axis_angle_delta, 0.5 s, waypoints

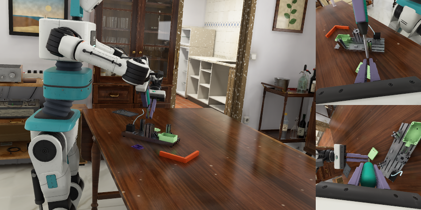R 411 128 945, 16 58 -80, -24 -76 -60, 37. L 436 220 843, -18 -68 -71, -97 26 0, 9. Base. Camera 319 -1539 1292, 9 97 -21, 99 -8 7

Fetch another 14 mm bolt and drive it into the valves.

right position: 2.9 -2.6 7.2; rotation: -0.92 0.09 0.37 8.9; gripper: 0.0
left position: -3.3 9.9 0.0; rotation: 0.53 0.37 0.76 24.4; gripper: 1.0
base: 0.0 0.0 0.0
